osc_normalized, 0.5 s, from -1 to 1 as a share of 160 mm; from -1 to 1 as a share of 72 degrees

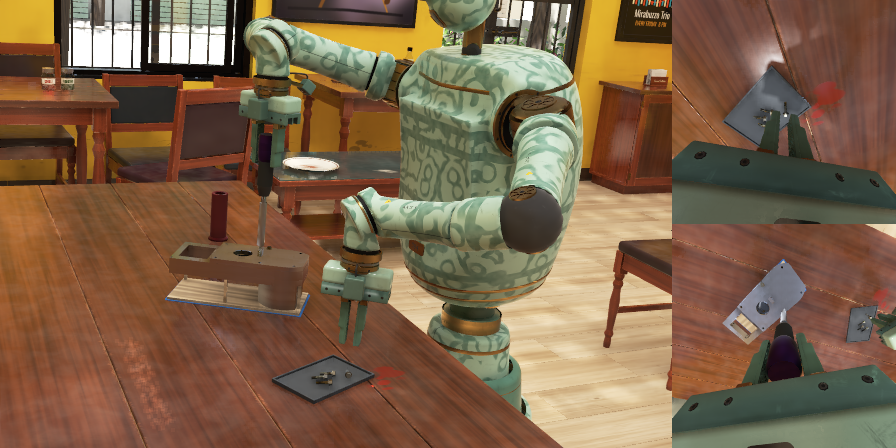R 457 -70 1062, 1 0 -100, -50 87 -1, 35. L 404 236 829, 6 5 -100, -82 57 -2, 13. Base. Camera 1017 1432 1423, -41 -87 -29, -91 41 8

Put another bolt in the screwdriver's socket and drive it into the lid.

[0.000, 0.000, 0.000, 0.000, 0.000, 0.000, 0.55, 0.022, 0.051, -0.036, 0.055, -0.015, 0.104, 0.77, 0.000, 0.000, 0.000]
